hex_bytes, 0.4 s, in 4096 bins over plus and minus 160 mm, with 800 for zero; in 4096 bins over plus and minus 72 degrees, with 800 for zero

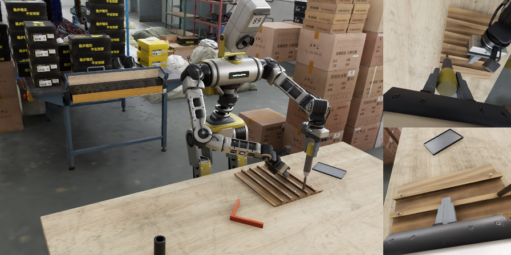R 488 861 1490, 62 71 33, 48 -1 -87, 0. L 545 686 1389, 0 100 0, -45 0 89, 36. Base. Camera 897, 2 39 92, 100 -5 0

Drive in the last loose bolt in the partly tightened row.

800800800800800800FFC7AB80668D800800800FFA800800800
